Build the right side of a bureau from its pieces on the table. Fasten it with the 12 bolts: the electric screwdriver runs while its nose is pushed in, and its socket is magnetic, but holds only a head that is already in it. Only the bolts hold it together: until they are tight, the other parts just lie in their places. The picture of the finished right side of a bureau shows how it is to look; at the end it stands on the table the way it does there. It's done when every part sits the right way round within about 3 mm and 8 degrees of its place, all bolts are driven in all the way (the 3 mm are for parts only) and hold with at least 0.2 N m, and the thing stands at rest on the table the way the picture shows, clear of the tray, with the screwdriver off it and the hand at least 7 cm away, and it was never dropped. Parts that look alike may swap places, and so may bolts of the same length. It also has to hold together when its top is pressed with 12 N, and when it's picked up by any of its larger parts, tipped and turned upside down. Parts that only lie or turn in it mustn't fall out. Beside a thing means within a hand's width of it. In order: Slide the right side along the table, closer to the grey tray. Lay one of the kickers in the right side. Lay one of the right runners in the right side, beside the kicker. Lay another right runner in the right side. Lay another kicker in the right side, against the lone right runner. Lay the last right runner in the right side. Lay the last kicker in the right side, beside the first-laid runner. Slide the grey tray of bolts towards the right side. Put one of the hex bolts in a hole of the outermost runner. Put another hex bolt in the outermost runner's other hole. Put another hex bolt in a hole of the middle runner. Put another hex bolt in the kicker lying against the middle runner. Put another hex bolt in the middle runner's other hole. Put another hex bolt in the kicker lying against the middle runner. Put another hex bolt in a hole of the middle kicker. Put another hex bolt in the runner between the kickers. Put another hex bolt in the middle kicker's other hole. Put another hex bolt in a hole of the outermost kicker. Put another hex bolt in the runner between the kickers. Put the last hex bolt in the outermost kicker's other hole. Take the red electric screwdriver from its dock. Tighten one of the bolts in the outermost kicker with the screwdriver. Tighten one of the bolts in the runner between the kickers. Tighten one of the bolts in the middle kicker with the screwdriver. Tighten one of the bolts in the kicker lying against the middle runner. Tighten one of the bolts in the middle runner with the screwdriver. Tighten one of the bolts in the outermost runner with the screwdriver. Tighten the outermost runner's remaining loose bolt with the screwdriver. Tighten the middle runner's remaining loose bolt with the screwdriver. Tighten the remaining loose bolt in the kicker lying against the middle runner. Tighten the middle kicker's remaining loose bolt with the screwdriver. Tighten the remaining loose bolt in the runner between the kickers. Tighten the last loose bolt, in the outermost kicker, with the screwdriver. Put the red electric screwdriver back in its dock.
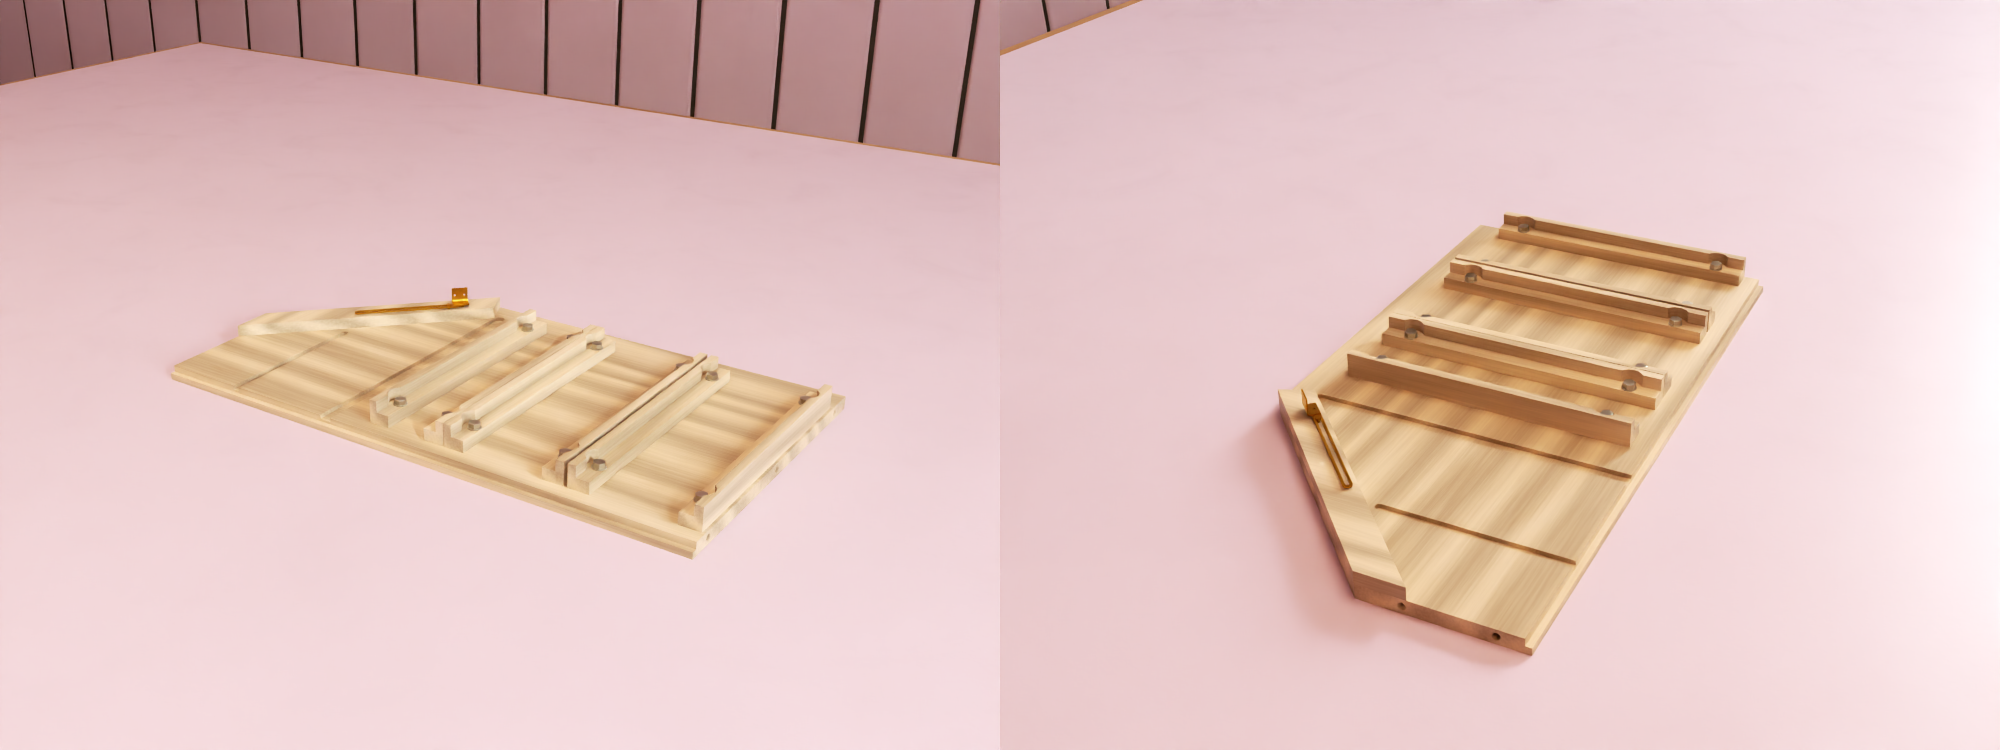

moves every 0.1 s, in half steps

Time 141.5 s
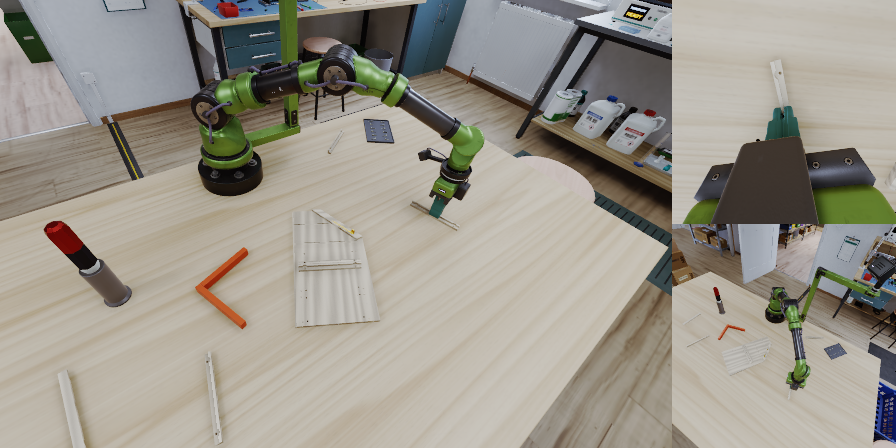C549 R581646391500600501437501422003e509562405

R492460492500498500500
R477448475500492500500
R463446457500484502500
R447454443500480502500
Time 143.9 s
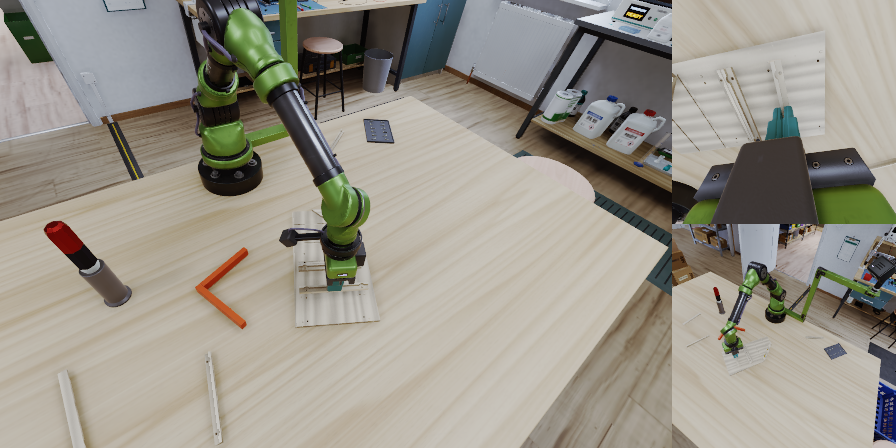C549 R511638329500600500510500401003e468537376

hold
hold
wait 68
R500506500
R500516500
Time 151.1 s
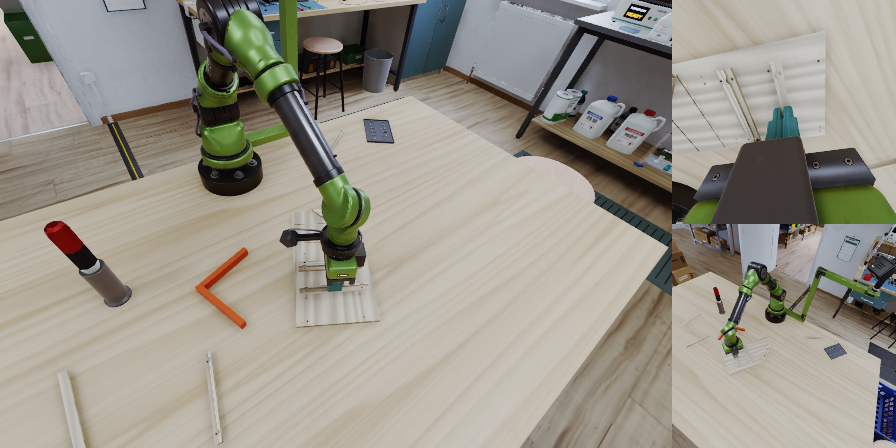C549 R511639329500600500510500401003e468537376

R500522500
R500520500
R500516500
R500512500
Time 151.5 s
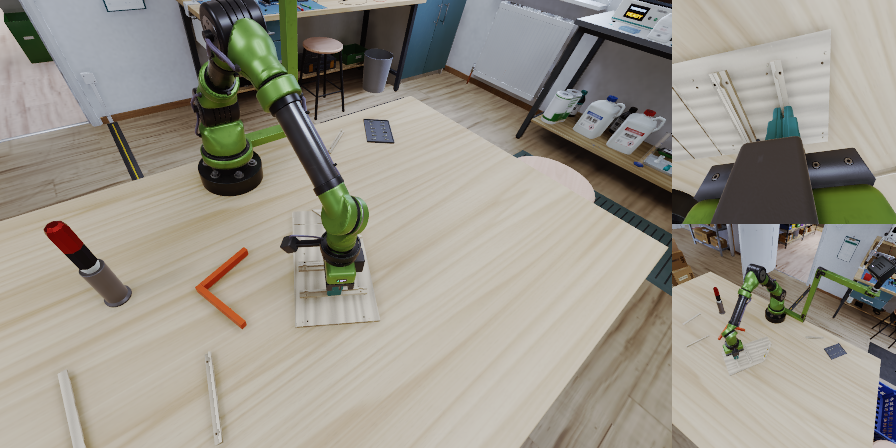C549 R511643329500600500510500400003e469539375

R500508500500500498514
R500504500500500498508
R500500500500500500500
hold
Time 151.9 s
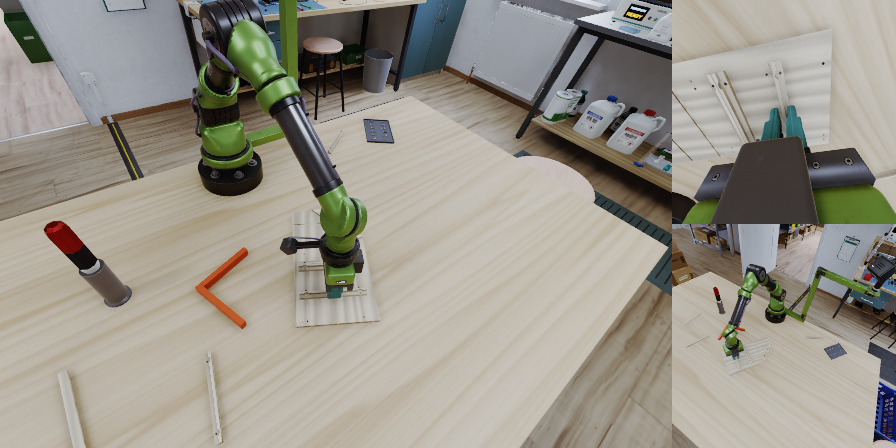C549 R511644329500600500510500400011e469539374

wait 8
R500500500500500500506
R500494500
R500484500500500500524
R500478500
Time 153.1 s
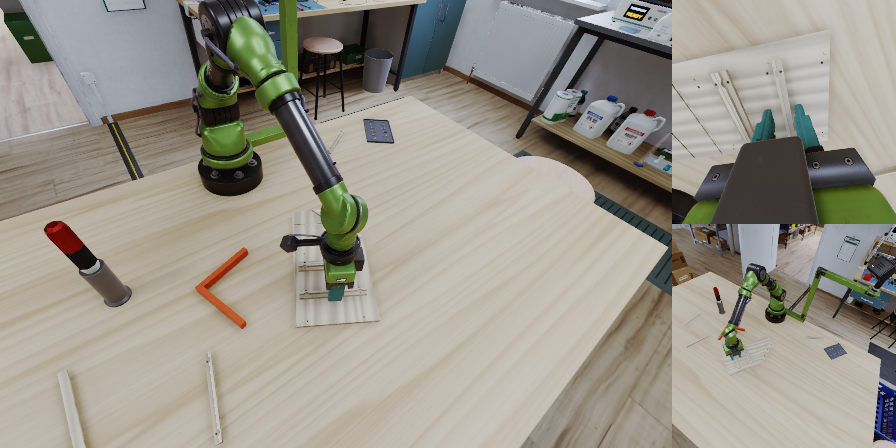C549 R511642329500600500510500401035e468539375

R500476500500500500519
R500478500
R500482500
R500488500
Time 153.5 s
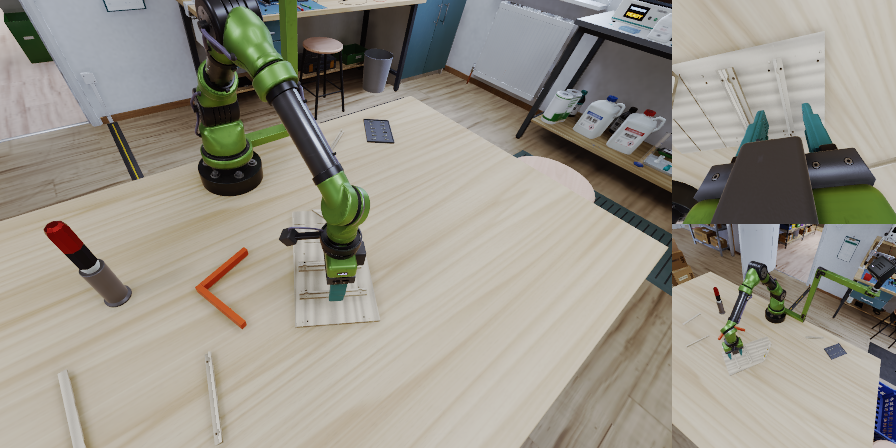C549 R511637329500600500510500400050e467537377

hold
hold
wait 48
R494496493500504500500
R483488481500512500500
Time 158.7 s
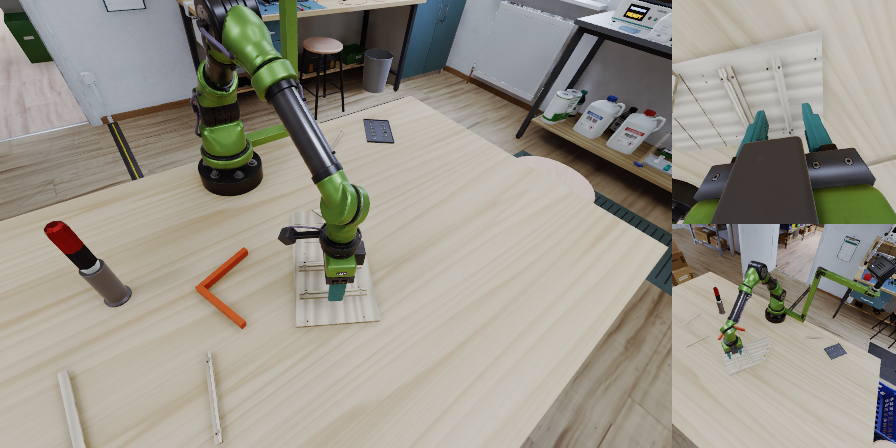C549 R510637328500600500508500400050e467537377

R469478464500524500500
R454468445500538500500
R441466434500546500500
R434472429500552500500
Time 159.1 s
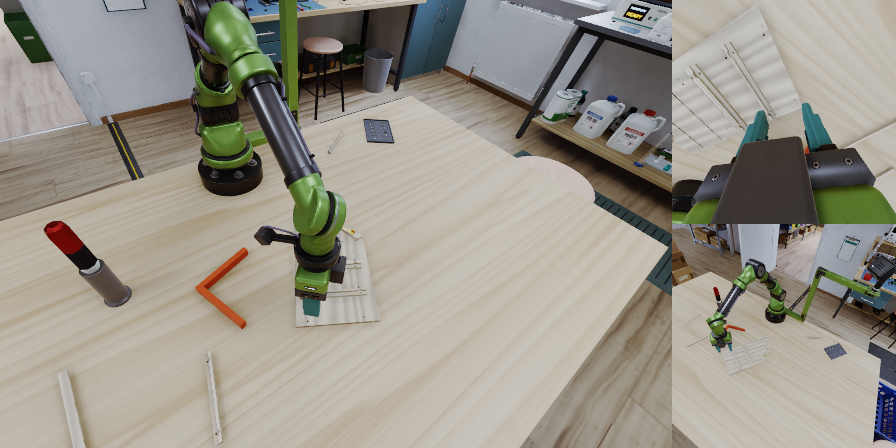C549 R500630316500600500479500402050e464536375

R429480428500554500500
R427484427500554500500
R425488427500554500500
R424492430500556500500
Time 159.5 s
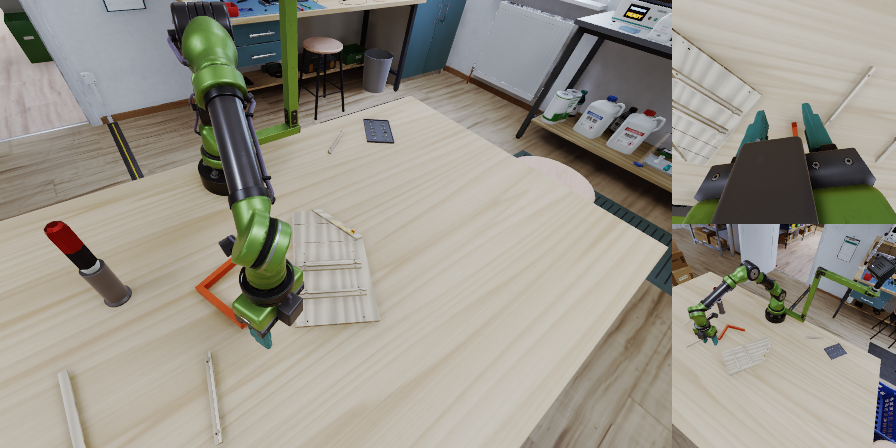C549 R484627300500600500441500419050e460540369

R422500430500558500500
R420506433500558500500
R424516438500554500500
R429526443498550500500
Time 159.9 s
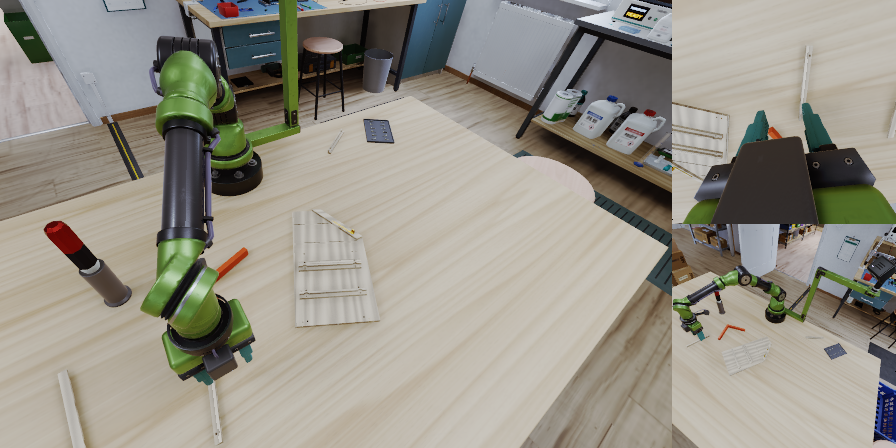C549 R469628287501600501416501446050e455548361

R446534455498540500500
R469534474500522500500
R489526490500508500500
R497512497
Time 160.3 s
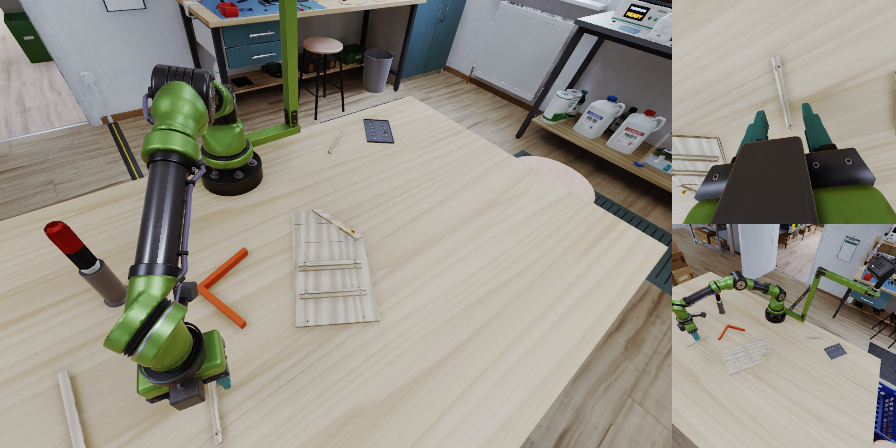C549 R461635281501600501407501464050e453556355

hold
hold
hold
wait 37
R500506500500500500483
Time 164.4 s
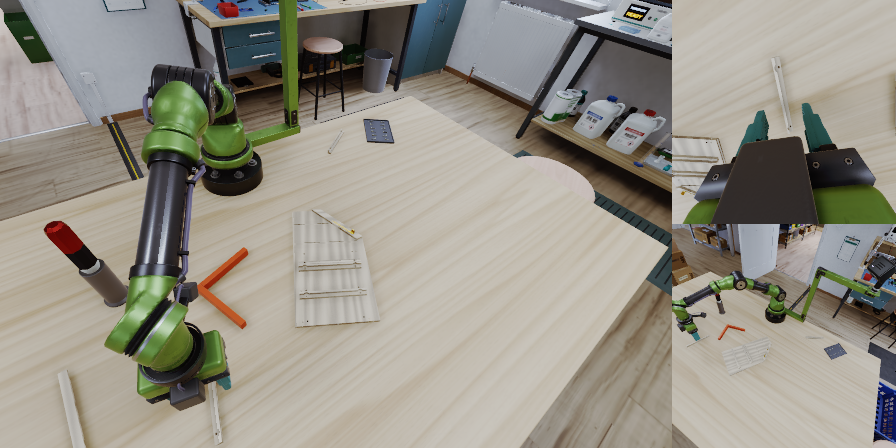C549 R461635281501600500407501464050e453556355

R502518501
R502526501500500500465
R502530501
R502528501500500500487
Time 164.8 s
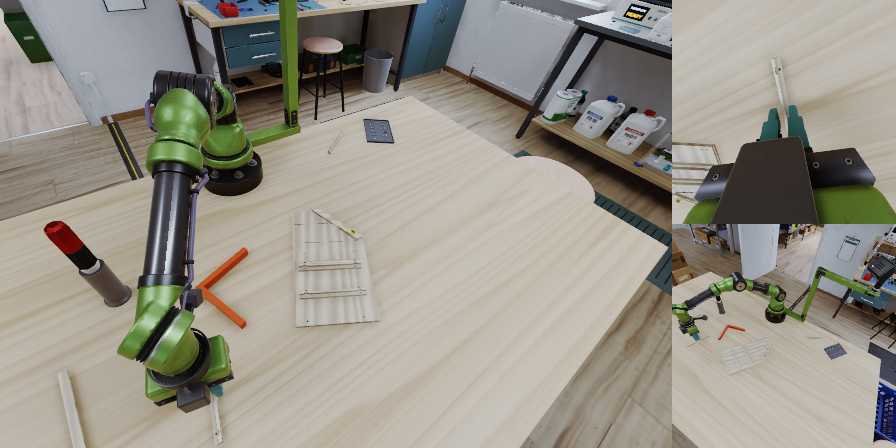C549 R461641281501600500407501464015e453557355

R502526500
R500522500
R500518500
R500512500
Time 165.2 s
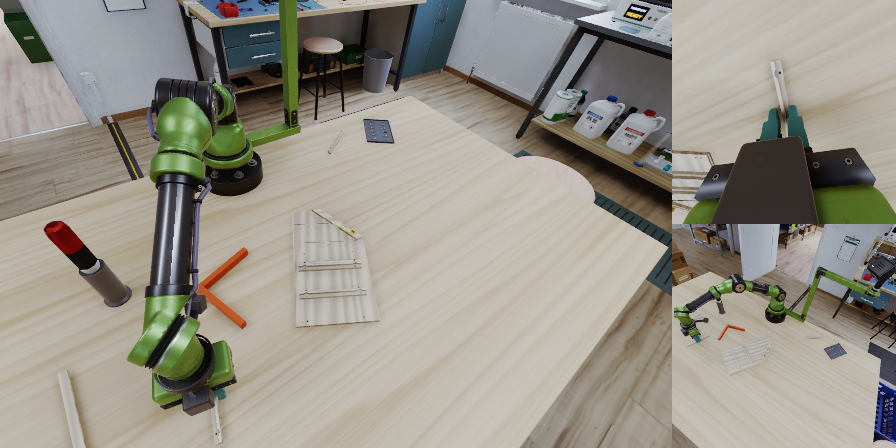C549 R462645281501600500407501464015e454559353

hold
hold
R500498500500500500486
hold
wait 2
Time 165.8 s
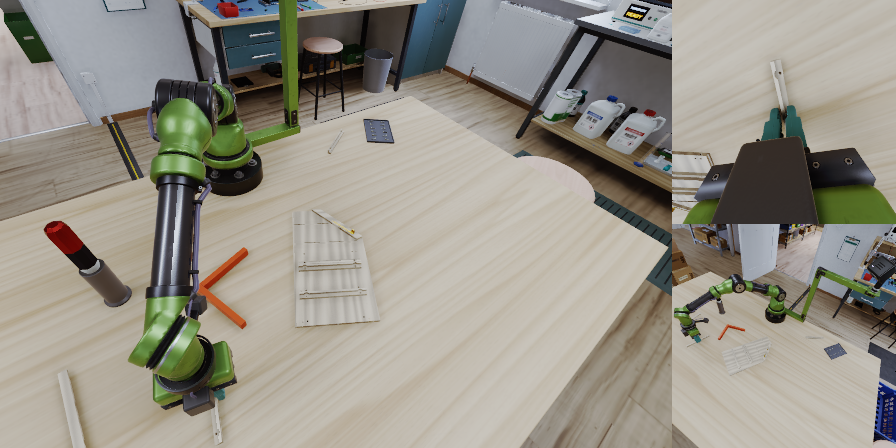C549 R462645281501600500407501464004e454560353

hold
hold
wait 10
R500488500500502500500
R500472502
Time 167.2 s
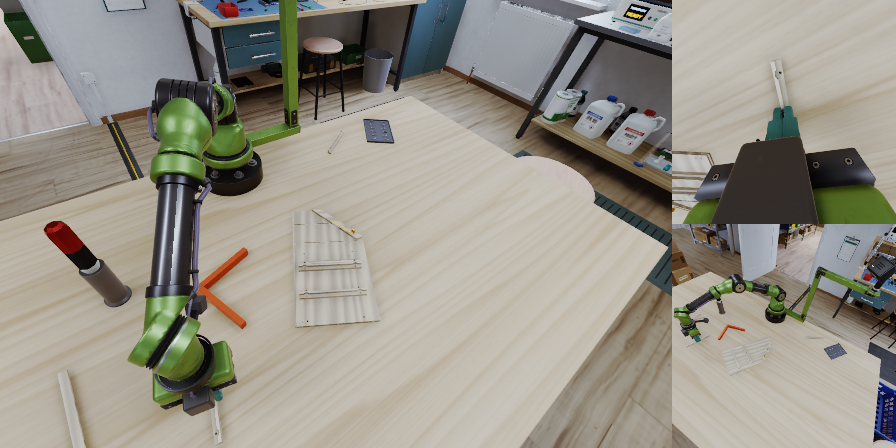C549 R462645281501600500407501464003e454559354

R513456511500514500500
R529446526500530500500
R546448538500546500500
R557460548500558500500
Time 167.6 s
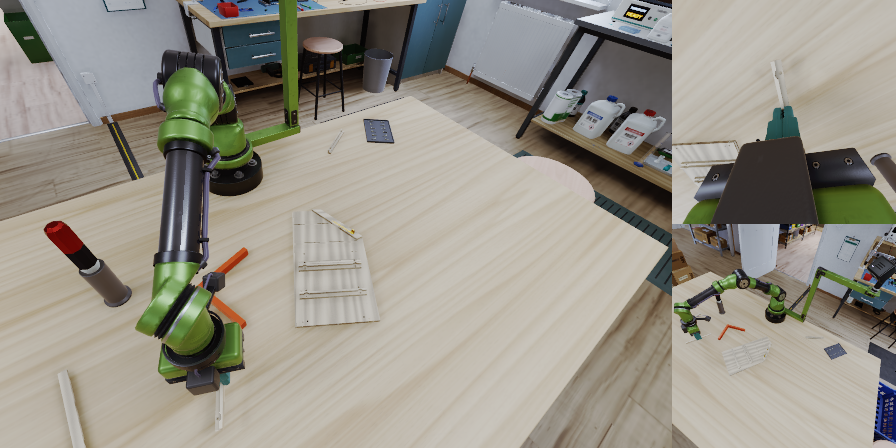C549 R467634286501600500401501484003e457551359

R560470554500562500500
R559478556500564500500
R559484558502564500500
R561488557502564500500
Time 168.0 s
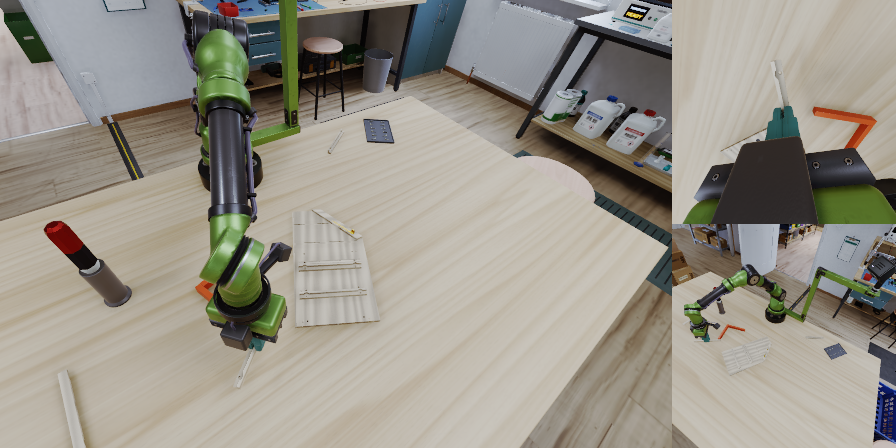C549 R480629298501600499405501531003e466542370

R561492559500564500500
R561496559500564500500
R559502560500564500500
R558506562502564500500
